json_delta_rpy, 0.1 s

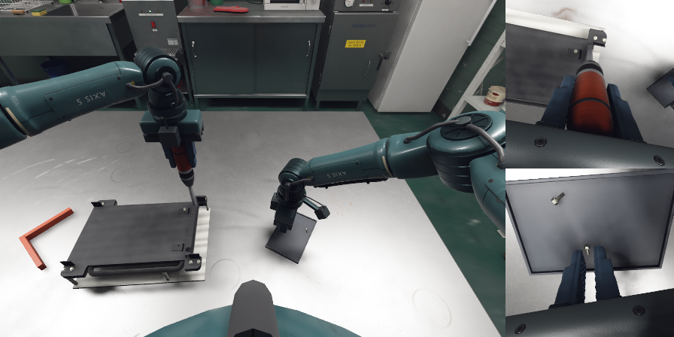R 496 -89 775, 2 3 -100, -94 35 0, 11. L 520 159 1001, 1 0 -100, 3 -100 0, 34. Base. Head 0 44. Camera 111 0 1372, 72 0 -69, 0 -100 0

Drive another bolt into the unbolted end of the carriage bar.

{"left": {"position": {"x": 0.4, "y": -0.4, "z": -0.7}, "grip": 0.22}}
